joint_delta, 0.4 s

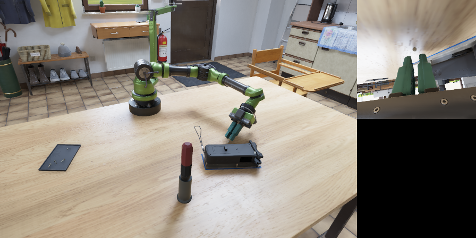R joints -32 94 -88 68 12 100 58, 462 -164 32, -38 -66 -65, 87 -50 0, 12. Camera 453 -982 584, -22 83 -52, 96 28 3

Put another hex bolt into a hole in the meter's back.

R498512506501514486511500
